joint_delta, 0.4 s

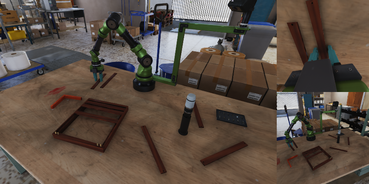R joints 41 34 -36 117 20 45 -130, 117 -351 14, 0 0 -100, 34 -94 0, 35. Camera 871 459 586, -72 -42 -54, -51 86 1

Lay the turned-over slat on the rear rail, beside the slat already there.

R500500500500500500500496
